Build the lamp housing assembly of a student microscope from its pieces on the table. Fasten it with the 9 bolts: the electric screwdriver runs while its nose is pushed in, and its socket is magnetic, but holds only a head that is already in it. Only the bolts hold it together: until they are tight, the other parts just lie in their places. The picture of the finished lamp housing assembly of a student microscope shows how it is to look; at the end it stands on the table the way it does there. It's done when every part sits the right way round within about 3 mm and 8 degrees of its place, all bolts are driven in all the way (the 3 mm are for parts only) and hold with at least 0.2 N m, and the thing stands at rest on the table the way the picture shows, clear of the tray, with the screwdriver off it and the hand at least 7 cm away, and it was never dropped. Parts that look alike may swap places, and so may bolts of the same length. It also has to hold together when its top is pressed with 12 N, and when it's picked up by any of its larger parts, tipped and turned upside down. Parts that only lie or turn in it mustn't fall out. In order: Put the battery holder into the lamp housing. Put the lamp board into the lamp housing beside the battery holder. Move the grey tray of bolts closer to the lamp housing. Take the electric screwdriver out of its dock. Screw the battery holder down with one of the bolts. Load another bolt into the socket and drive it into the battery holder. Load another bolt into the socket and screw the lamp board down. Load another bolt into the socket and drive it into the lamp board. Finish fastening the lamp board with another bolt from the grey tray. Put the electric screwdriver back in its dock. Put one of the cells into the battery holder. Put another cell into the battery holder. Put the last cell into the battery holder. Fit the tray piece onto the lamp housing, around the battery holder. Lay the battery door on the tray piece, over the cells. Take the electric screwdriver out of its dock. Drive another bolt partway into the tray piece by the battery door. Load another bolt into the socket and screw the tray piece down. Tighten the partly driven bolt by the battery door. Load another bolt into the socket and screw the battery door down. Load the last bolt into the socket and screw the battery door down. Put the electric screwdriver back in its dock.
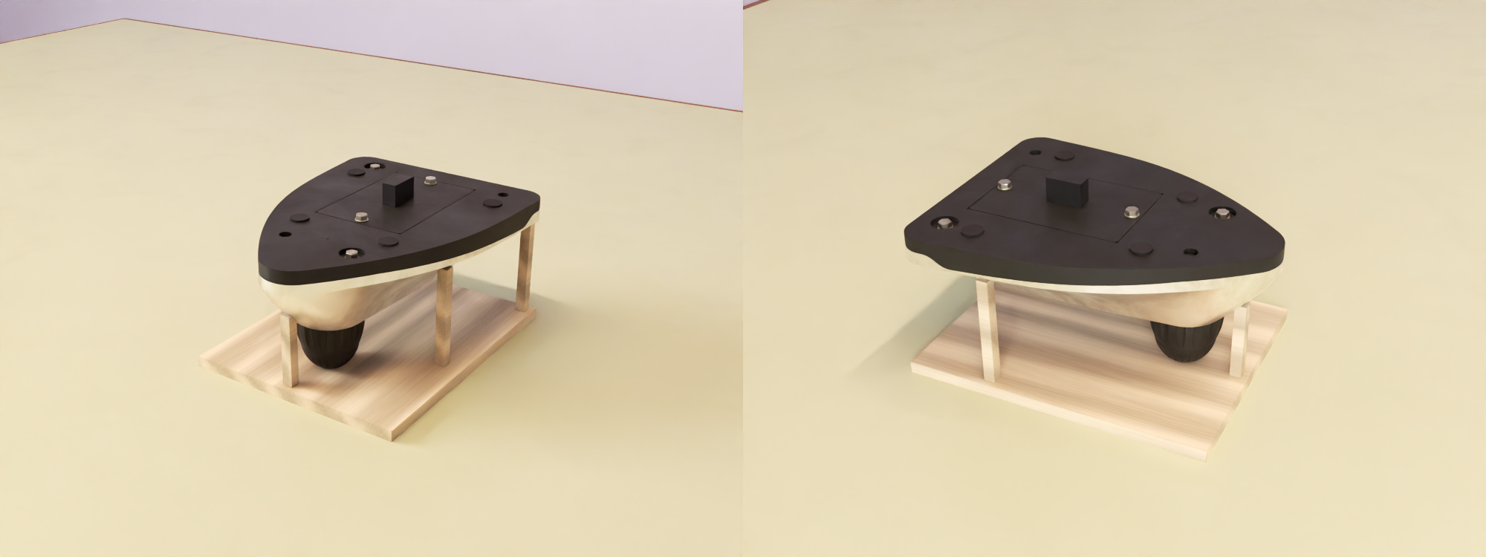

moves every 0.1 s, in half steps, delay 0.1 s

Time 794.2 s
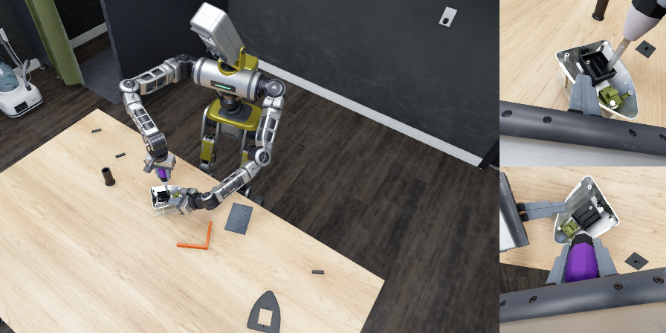C550 R421819498501600499402501517032e384756560 L426844485418549530535501594000e522804518

R498504502
hold
hold
hold
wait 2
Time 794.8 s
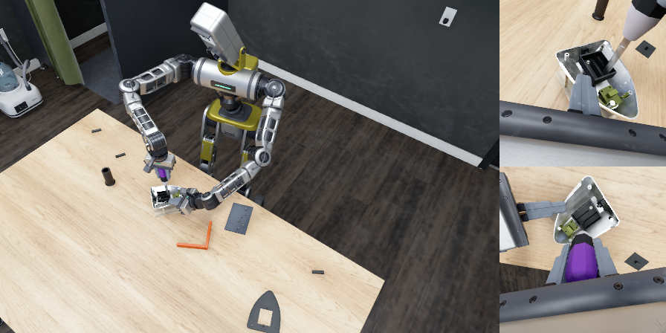C550 R421819498501600499402502517032e384756560 L426844485418549530535501594000e522804518

hold
hold
hold
hold
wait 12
